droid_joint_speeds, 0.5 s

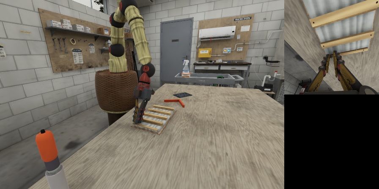R joints 37 20 54 81 -49 27 115, 411 -406 802, -12 -33 -93, 95 -30 -2, 13. Torso joints 261. Base. Camera 716 -967 1141, -41 86 -29, 91 42 -3

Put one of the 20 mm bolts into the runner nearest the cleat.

[-0.02, -0.05, -0.05, 0.07, 0.10, 0.02, -0.09, 0.88, 0.000, 0.000, 0.000, 0.000]
